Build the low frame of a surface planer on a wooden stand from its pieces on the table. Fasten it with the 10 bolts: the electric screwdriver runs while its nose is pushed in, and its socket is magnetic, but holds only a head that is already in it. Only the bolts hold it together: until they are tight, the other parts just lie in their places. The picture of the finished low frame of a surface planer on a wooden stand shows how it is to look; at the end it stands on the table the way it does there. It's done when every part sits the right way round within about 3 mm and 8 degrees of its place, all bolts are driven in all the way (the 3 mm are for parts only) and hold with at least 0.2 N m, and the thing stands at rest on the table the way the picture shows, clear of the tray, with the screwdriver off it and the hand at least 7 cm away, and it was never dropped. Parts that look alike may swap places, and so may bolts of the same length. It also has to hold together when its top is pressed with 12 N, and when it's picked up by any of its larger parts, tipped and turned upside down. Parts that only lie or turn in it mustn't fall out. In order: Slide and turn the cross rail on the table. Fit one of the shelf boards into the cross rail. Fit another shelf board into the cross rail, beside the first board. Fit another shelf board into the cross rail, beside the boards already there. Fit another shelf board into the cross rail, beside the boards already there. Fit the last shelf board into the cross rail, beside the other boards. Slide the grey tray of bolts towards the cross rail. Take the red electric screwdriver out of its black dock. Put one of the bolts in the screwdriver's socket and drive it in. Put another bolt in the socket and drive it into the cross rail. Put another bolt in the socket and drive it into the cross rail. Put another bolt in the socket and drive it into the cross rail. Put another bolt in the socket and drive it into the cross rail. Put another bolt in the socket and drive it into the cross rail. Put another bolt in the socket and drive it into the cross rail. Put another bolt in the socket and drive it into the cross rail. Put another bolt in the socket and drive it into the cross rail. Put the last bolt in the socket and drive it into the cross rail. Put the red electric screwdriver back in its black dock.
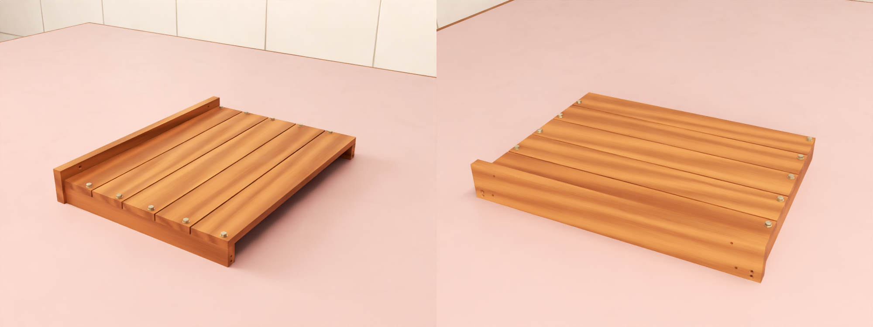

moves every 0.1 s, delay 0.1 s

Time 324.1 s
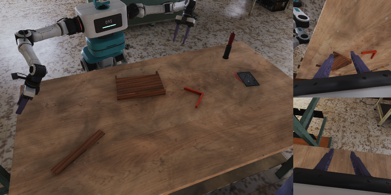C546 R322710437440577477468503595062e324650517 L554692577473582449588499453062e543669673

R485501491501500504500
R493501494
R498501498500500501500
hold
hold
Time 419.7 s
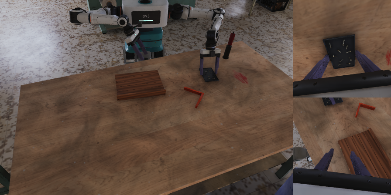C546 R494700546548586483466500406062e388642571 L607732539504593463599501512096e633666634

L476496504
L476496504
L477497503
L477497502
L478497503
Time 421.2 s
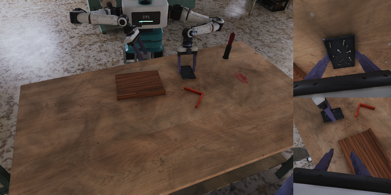C546 R494700546548586483466500406062e388643572 L568732545504593463599501512096e627675613

L483500503
L484499503
L486498503
L488498503
L491498502
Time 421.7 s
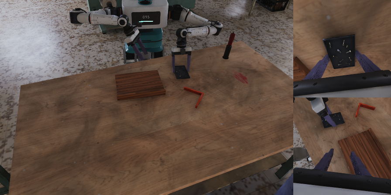C546 R494700546548586483466500406062e388643572 L559733546504593463599501512096e623678605

L494499501
L497499501
L499499501
hold
hold
hold
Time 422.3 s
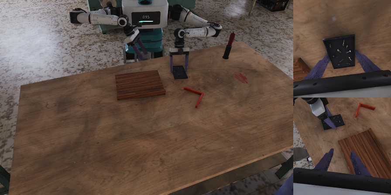C546 R494700546548586483466500406062e388643572 L556733547504593463599500512096e622679603

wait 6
L500500500500500500522
hold
hold
L500500500
hold
hold
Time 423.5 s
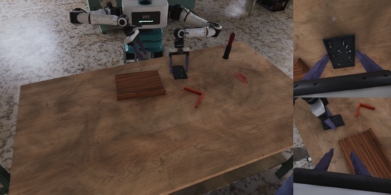C546 R494700546548586483466500406062e388643572 L556733547505593463599500512114e621680602

hold
L500499501
L500496502
L500491504
L500486506
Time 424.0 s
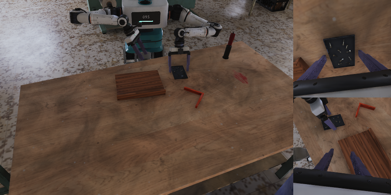C546 R494700546548586483466500406062e388643572 L556732548504593463599500512118e622679603

L499479508
L498472510
L498469511
L499471511
L500478509
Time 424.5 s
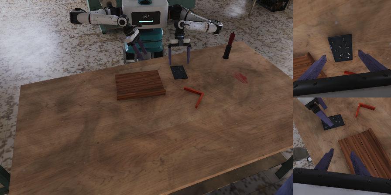C546 R494700546548586483466500406062e388643572 L555718553504593463599501512118e622674601

L500485507
L500492504
hold
hold
hold
hold
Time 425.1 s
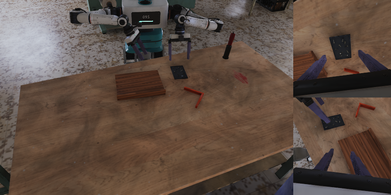C546 R494700546548586483466500406062e388643572 L556712555504593463599500512118e622671600

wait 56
R502499496500501500500 L502496500499501500500
R505498492499503499508 L505491500498503500500
R510495483498507498500 L510482498498506500500
R515493474498511497500 L514474497497509501500
R519492466497513496500 L518467495495512501500
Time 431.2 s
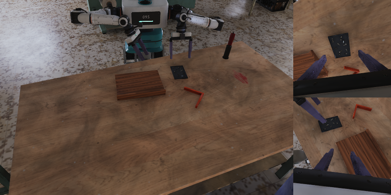C546 R496699542548585479461500408062e390642570 L558708555502592461600501507118e624669604

R522492461497515496500 L521461494494513501500
R524491459496516495500e527490488 L523459494494514501500
R524491460496516495500 L525459493494515501500
R523489461496516495500 L525459493494515500500
R523489461496517495500 L523460494494514500500
